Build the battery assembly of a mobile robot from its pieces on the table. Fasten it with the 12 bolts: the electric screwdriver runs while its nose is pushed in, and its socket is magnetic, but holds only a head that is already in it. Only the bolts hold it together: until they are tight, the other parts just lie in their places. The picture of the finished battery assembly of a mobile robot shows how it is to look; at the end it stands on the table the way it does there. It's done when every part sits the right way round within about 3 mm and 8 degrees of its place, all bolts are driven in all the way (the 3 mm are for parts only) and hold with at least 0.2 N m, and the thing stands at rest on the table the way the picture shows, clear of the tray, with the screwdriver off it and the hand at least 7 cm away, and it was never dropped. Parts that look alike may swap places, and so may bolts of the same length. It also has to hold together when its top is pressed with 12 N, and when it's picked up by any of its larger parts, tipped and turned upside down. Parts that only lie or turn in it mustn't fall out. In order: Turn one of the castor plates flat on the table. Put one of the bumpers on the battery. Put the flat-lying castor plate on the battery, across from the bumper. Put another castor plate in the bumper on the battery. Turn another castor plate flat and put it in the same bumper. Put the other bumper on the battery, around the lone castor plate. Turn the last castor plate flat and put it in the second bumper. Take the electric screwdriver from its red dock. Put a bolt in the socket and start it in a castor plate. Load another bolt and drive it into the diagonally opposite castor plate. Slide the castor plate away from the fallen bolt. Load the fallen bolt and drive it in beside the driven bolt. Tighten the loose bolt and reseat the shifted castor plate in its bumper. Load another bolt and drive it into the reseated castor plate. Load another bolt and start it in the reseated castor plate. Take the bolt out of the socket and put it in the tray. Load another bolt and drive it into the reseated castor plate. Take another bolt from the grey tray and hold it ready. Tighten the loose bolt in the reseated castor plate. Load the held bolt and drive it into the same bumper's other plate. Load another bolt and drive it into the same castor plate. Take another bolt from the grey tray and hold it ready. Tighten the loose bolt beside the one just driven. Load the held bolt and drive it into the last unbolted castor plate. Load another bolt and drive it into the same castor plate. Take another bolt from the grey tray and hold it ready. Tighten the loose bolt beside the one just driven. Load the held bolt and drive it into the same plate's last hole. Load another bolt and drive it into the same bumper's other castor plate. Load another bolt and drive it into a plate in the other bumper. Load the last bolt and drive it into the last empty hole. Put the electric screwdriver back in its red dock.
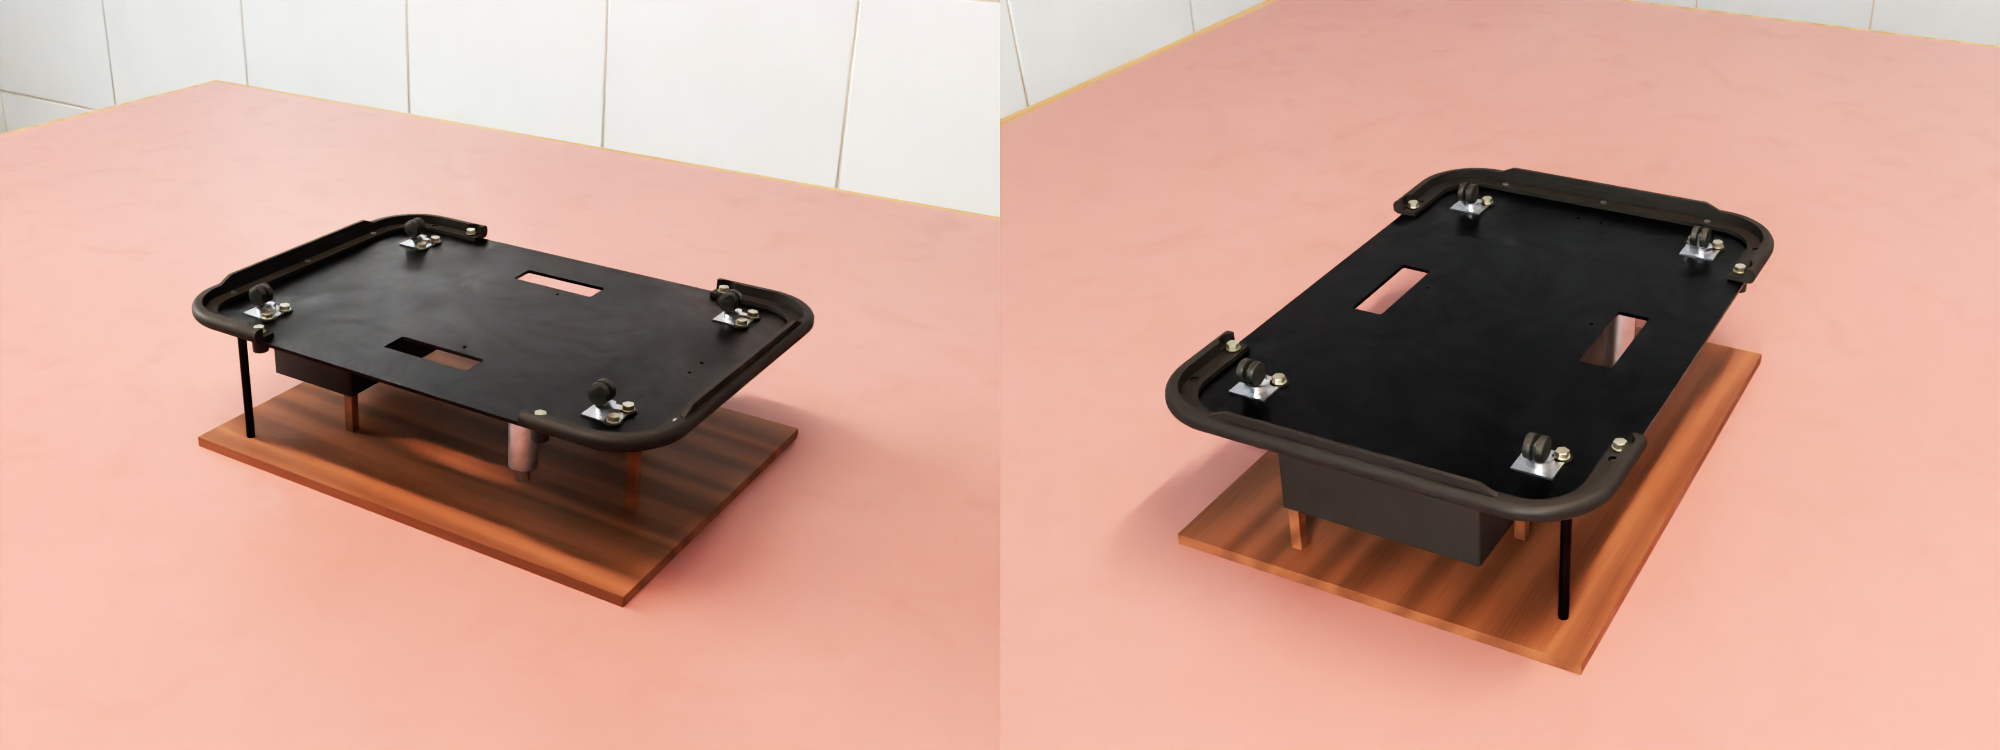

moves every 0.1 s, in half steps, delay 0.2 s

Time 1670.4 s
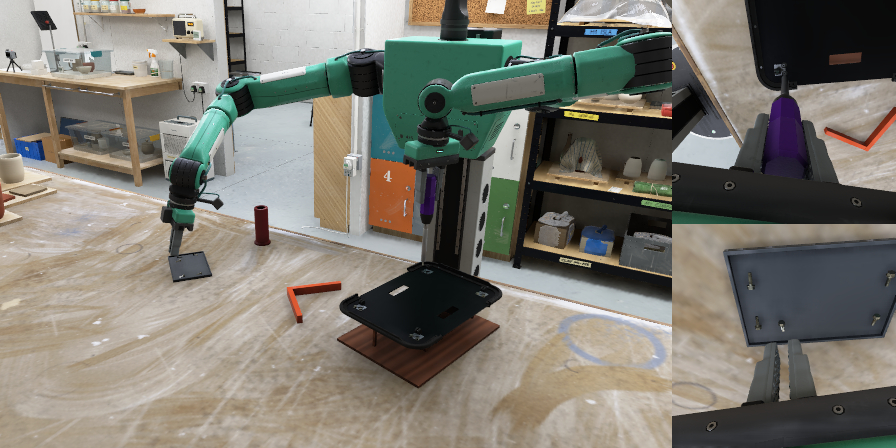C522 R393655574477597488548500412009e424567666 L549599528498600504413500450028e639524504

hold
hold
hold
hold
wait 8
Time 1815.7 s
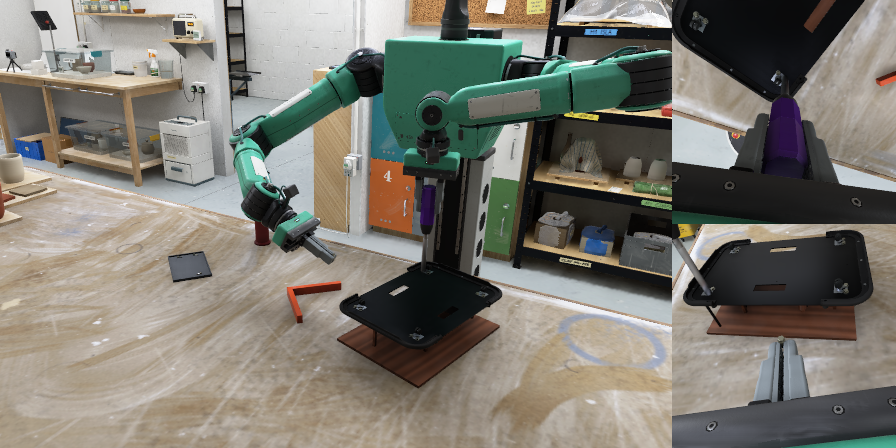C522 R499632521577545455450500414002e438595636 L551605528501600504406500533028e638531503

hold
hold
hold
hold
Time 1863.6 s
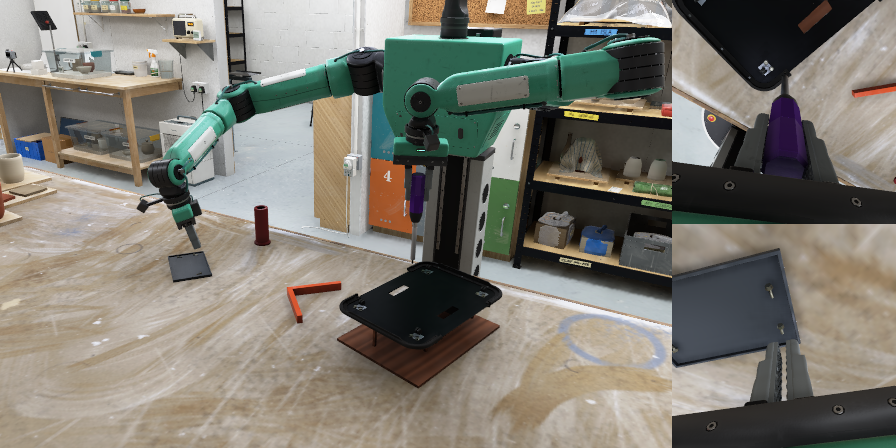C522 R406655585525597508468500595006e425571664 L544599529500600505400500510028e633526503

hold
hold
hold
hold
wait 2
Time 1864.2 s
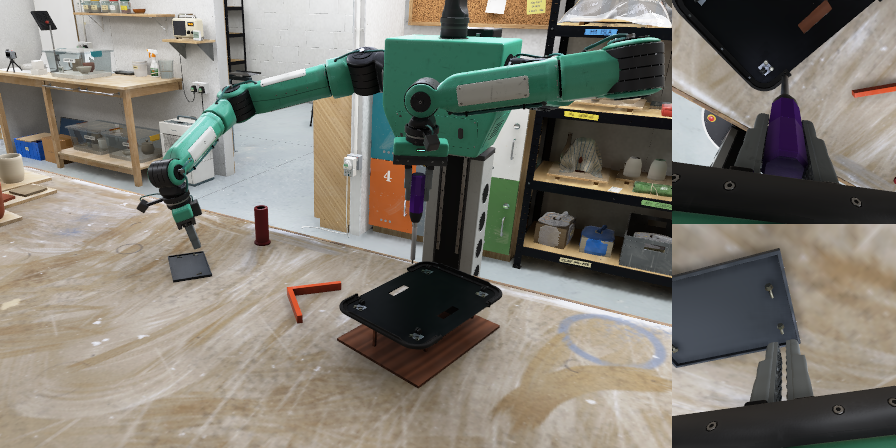C522 R406655585525597508468500595006e425571664 L544599529500600505400500510028e633526503

hold
hold
hold
hold
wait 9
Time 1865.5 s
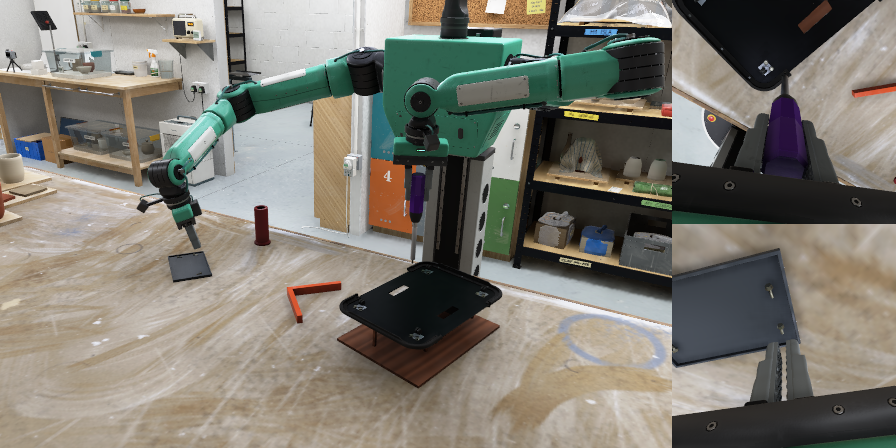C522 R406655585525597508468500595006e425571664 L544599529500600505400500510028e633526503

hold
hold
hold
hold
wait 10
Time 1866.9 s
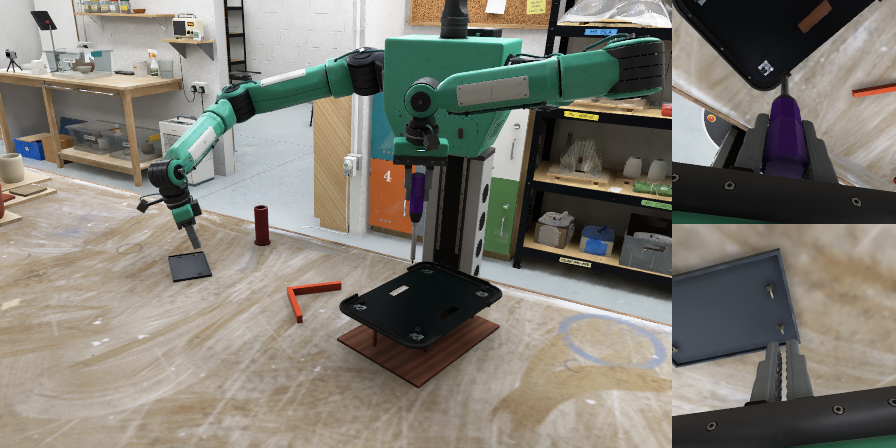C522 R406655585525597508468500595006e425571664 L544599529500600505400500510028e633526503

hold
hold
hold
hold
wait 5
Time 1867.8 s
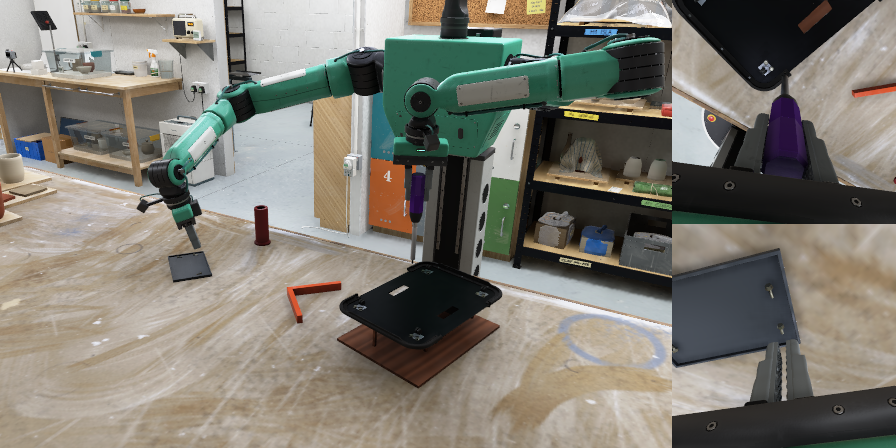C522 R406655585525597508468500595006e425571664 L544599529500600505400500510028e633526503

hold
hold
hold
hold
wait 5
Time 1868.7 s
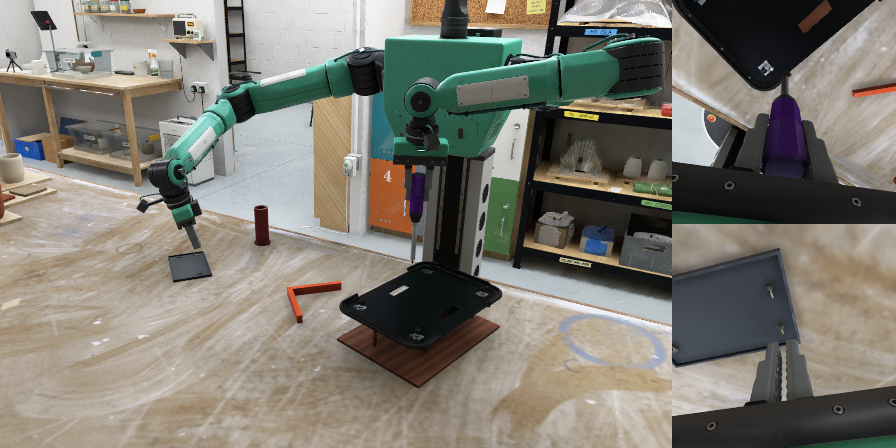C522 R406655585525597508468500595006e425571664 L544599529500600505400500510028e633526503

hold
hold
hold
hold
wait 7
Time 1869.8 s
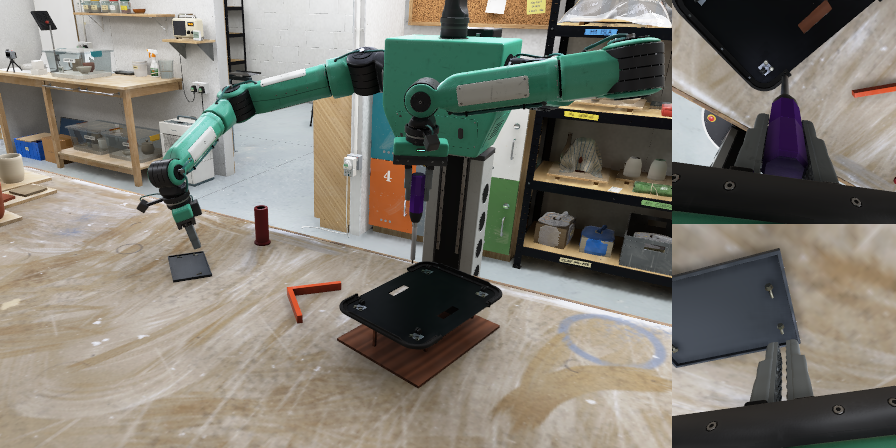C522 R406655585525597508468500595006e425571664 L544599529500600505400500510028e633526503

hold
hold
hold
hold
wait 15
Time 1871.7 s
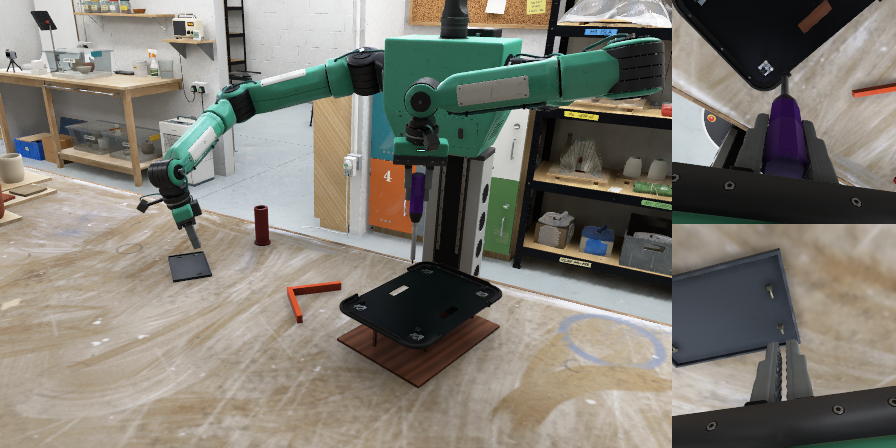C522 R406655585525597508468500595006e425571664 L544599529500600505400500510028e633526503

hold
hold
hold
hold
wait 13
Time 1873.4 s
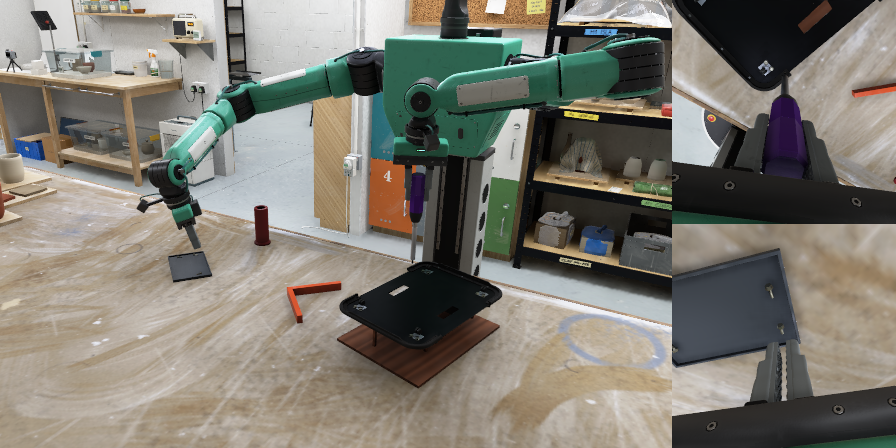C522 R406655585525597508468500595006e425571664 L544599529500600505400500510028e633526503

hold
hold
hold
hold
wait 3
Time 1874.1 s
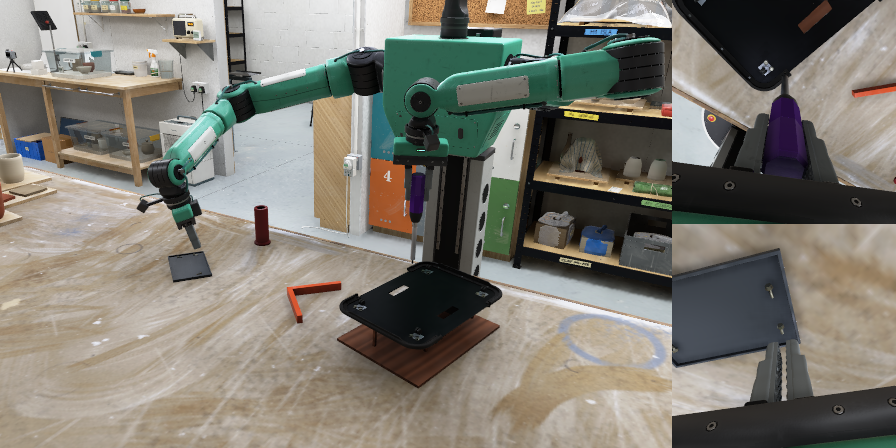C522 R406655585525597508468500595006e425571664 L544599529500600505400500510028e633526503

hold
hold
hold
hold
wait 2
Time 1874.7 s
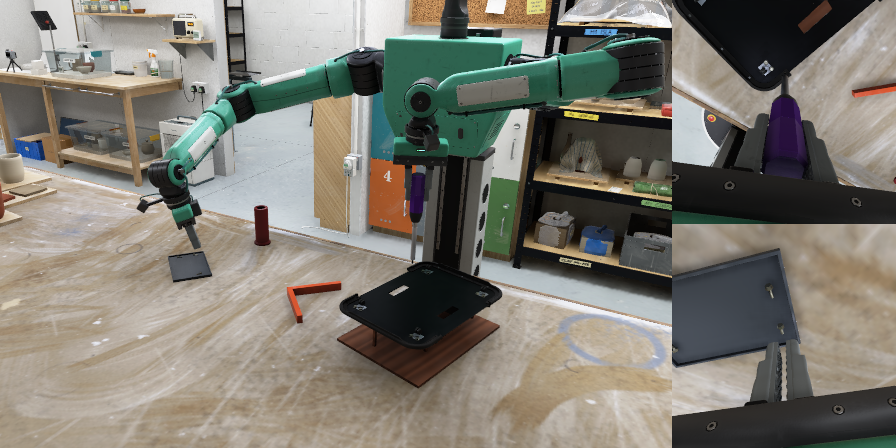C522 R406655585525597508468500595006e425571664 L544599529500600505400500510028e633526503

hold
hold
hold
hold
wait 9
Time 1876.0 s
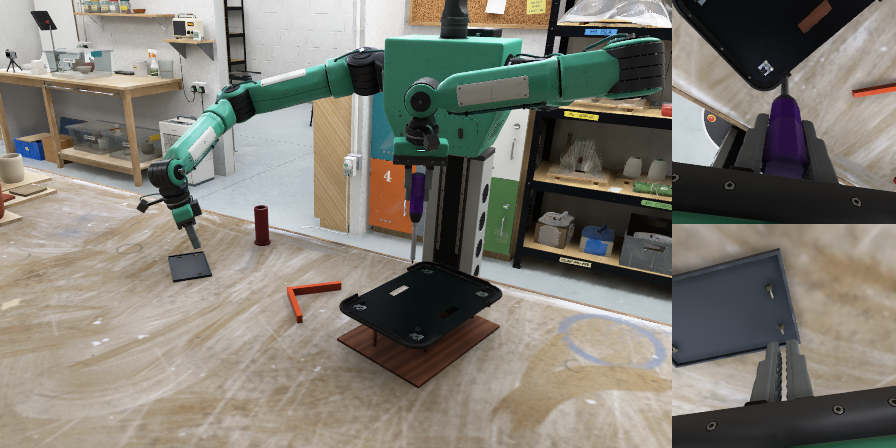C522 R406655585525597508468500595006e425571664 L544599529500600505400500510028e633526503

hold
hold
hold
hold
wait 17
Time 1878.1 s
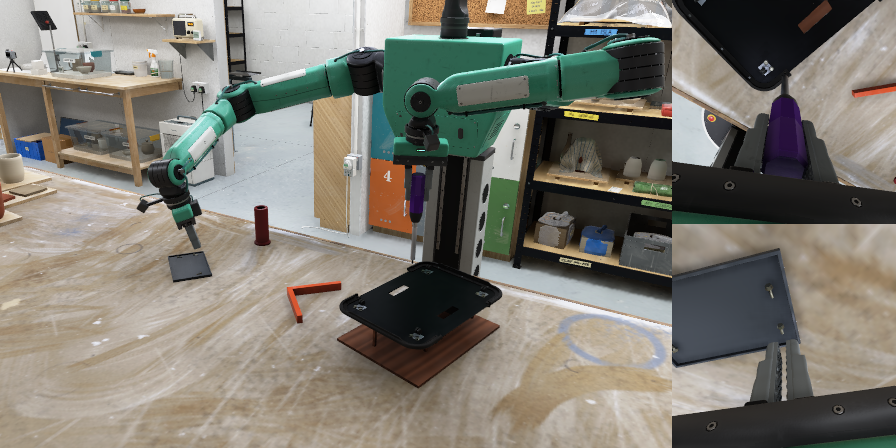C522 R406655585525597508468500595006e425571664 L544599529500600505400500510028e633526503

hold
hold
hold
hold
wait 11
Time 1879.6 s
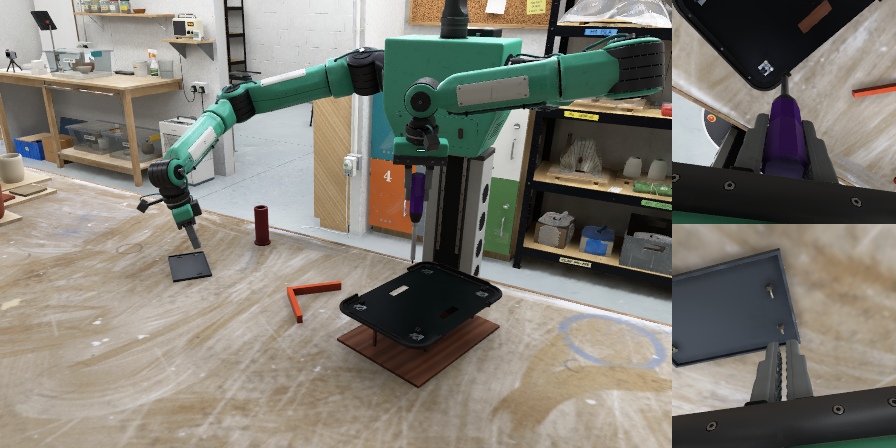C522 R406655585525597508468500595006e425571664 L544599529500600505400500510028e633526503

hold
hold
hold
hold
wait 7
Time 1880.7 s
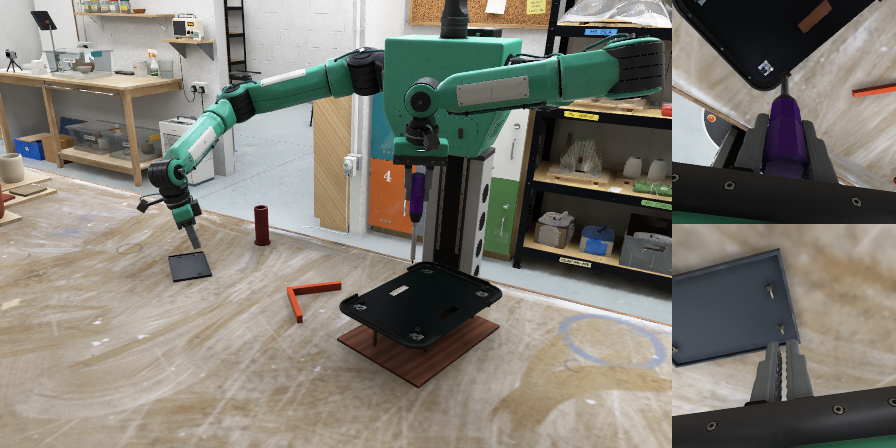C522 R406655585525597508468500595006e425571664 L544599529500600505400500510028e633526503

hold
hold
hold
hold
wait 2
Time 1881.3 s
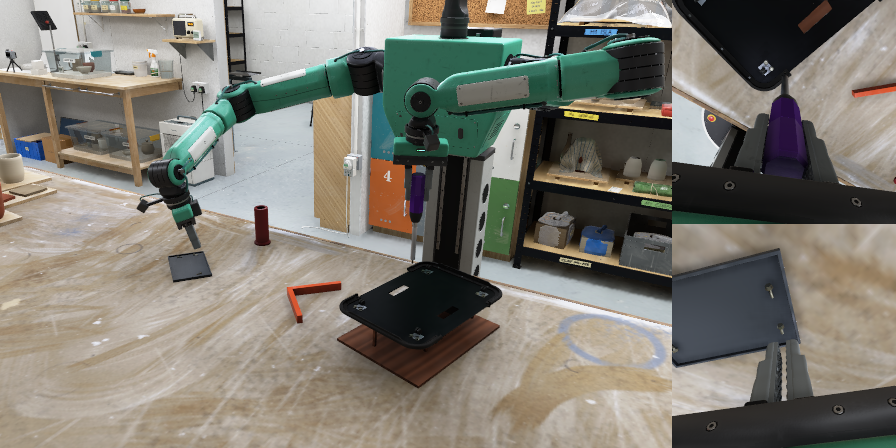C522 R406655585525597508468500595006e425571664 L544599529500600505400500510028e633526503

hold
hold
hold
hold
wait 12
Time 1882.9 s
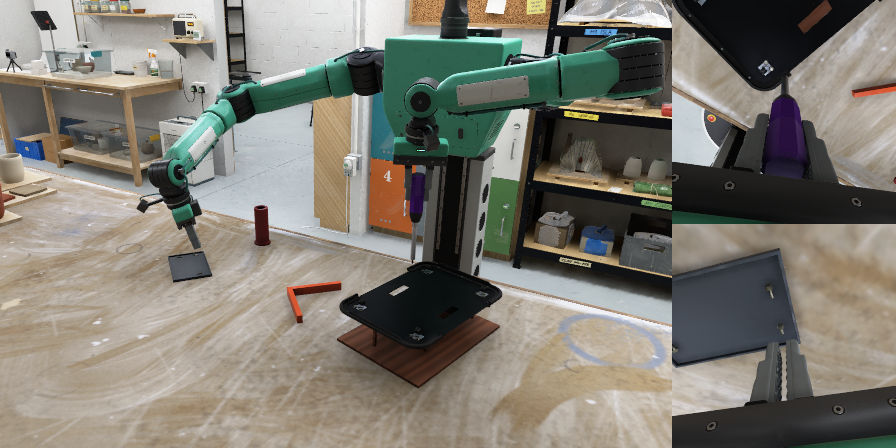C522 R406655585525597508468500595006e425571664 L544599529500600505400500510028e633526503

hold
hold
hold
hold
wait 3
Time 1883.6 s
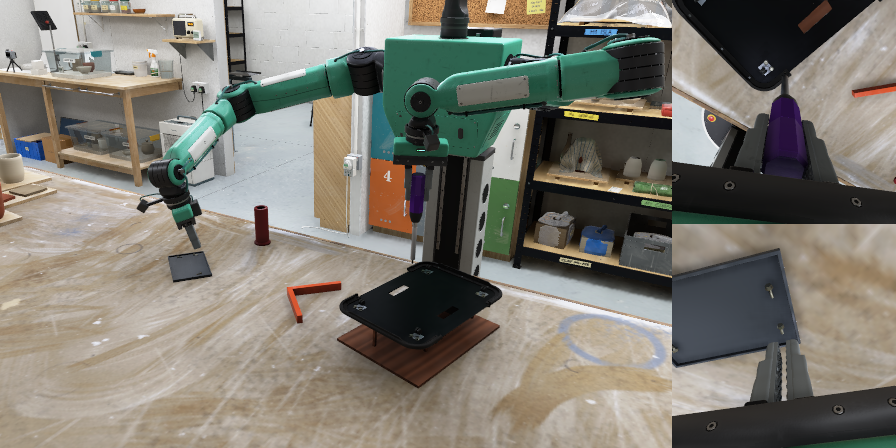C522 R406655585525597508468500595006e425571664 L544599529500600505400500510028e633526503

hold
hold
hold
hold
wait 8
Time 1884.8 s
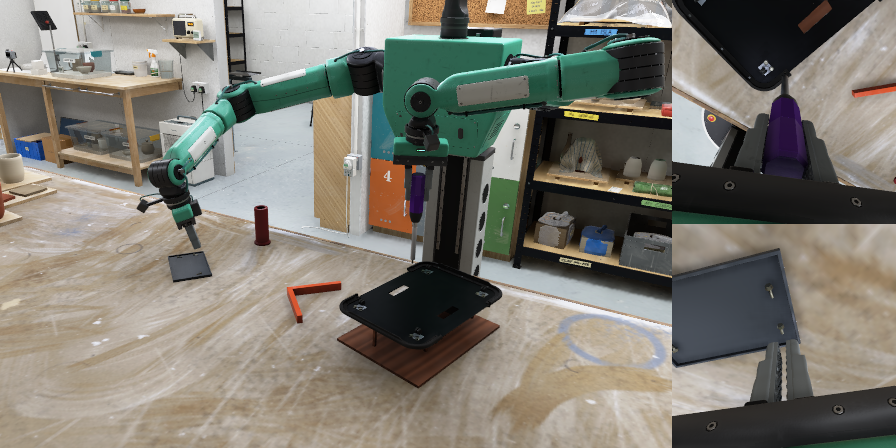C522 R406655585525597508468500595006e425571664 L544599529500600505400500510028e633526503

hold
hold
hold
hold
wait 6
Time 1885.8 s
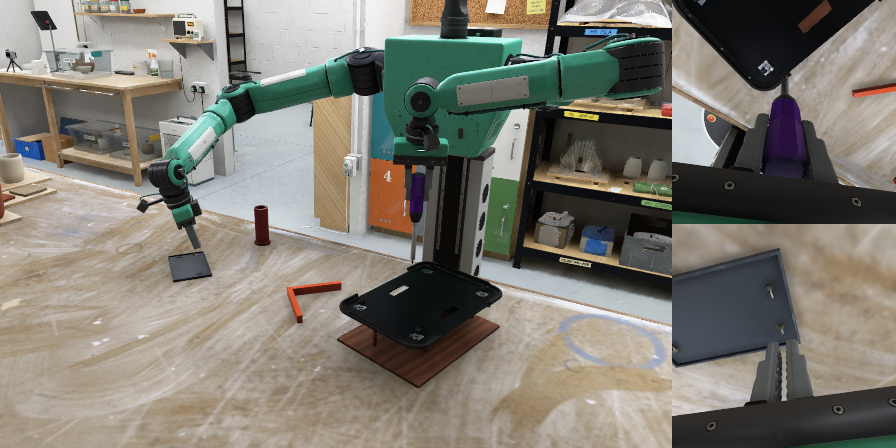C522 R406655585525597508468500595006e425571664 L544599529500600505400500510028e633526503

hold
hold
hold
hold
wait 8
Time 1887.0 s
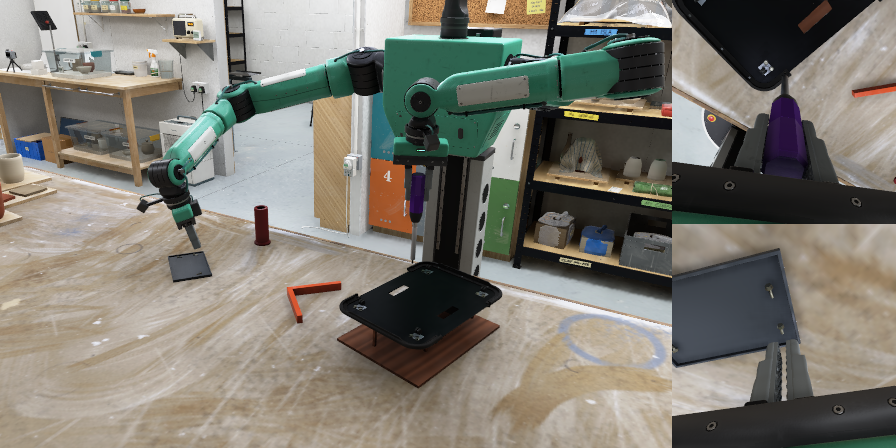C522 R406655585525597508468500595006e425571664 L544599529500600505400500510028e633526503

hold
hold
hold
hold
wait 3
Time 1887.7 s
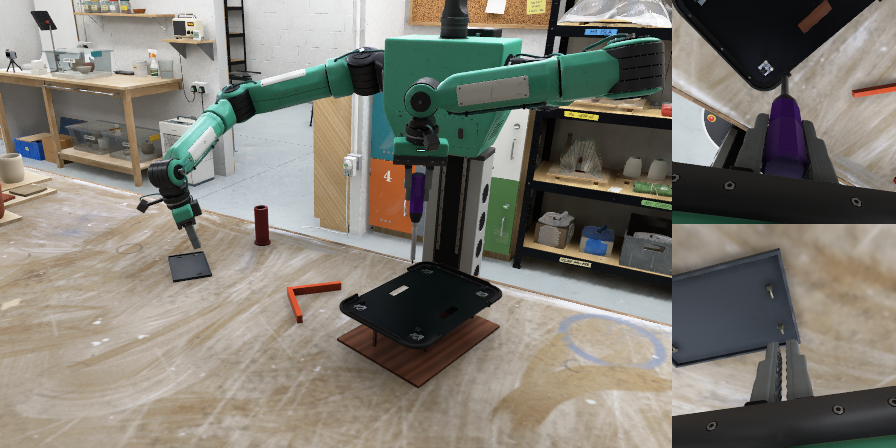C522 R406655585525597508468500595006e425571664 L544599529500600505400500510028e633526503

hold
hold
hold
hold
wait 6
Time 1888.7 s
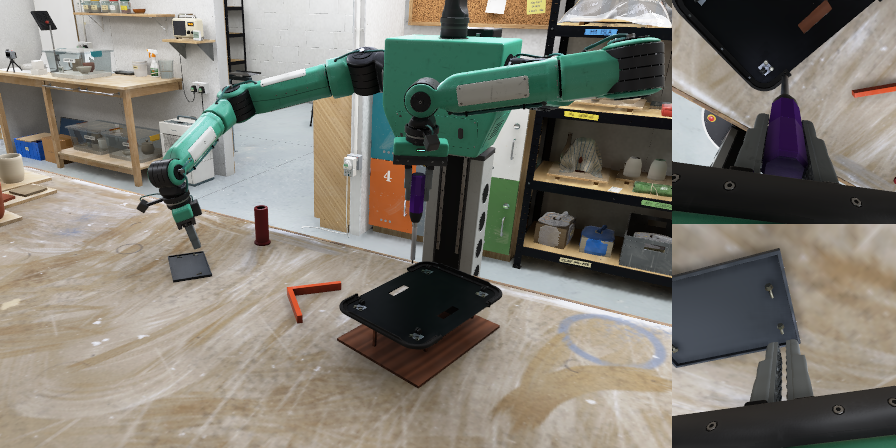C522 R406655585525597508468500595006e425571664 L544599529500600505400500510028e633526503

hold
hold
hold
hold
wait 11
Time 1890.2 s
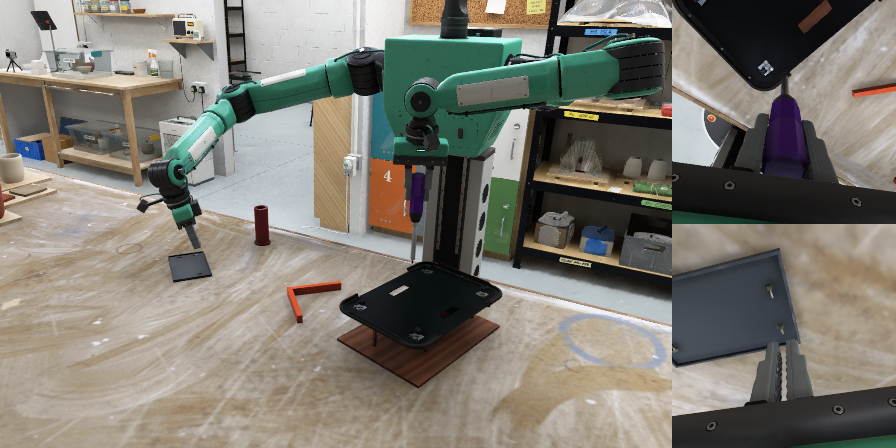C522 R406655585525597508468500595006e425571664 L544599529500600505400500510028e633526503

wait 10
R504500501 L503498500
R504504501 L503500500
R504508501 L502504501
R503512500 L502508501
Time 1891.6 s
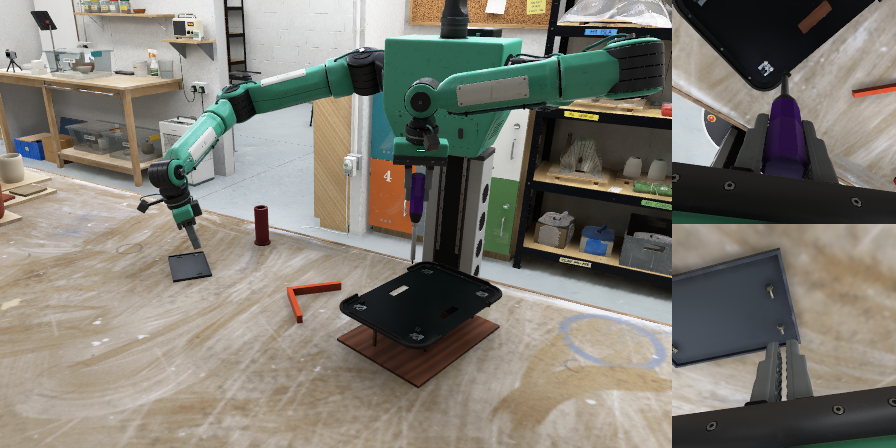C522 R406655585525597508468500595006e425571664 L544599529500600505400500510028e633526503

R504516501 L502510501
R506516499499502502500 L503508500
R506512499 L503504500
R506508502 L504502501
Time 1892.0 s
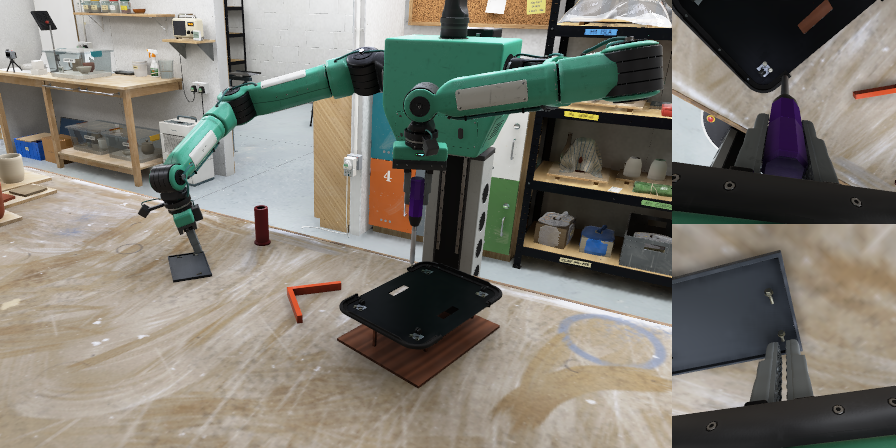C522 R407659585525597508468500595006e425573663 L544602529500600505400500510028e632528503

R503504502 L503500500
L503500500
R502500501 L504500501
R502500501500500500497 L506500502
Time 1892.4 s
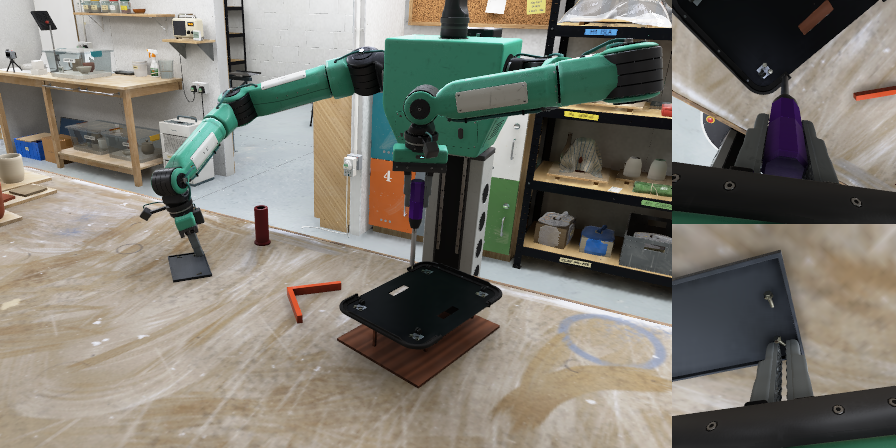C522 R407661585524597507469501595006e425574663 L544603529500600505400500510028e632528503

L504498505
L499498504
L500498500
L501498496
